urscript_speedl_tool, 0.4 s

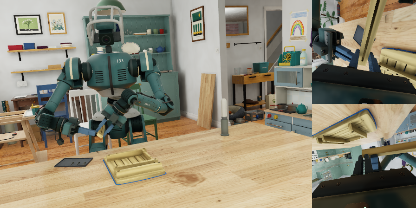R -307 306 1202, 94 34 5, -6 3 100, 6. L -276 314 1234, -69 72 -7, 72 69 10, 27. Base. Camera 447, -1 16 99, 100 8 0

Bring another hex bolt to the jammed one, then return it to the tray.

speedl(in_tool([-0.004, -0.001, -0.010, 0.00, 0.00, 0.00]), a=5) # right
rq_move(255) # right
speedl(in_tool([0.000, 0.000, 0.000, 0.00, 0.00, 0.00]), a=5) # left
rq_move(254) # left
set_base([0.000, 0.000, 0.000])
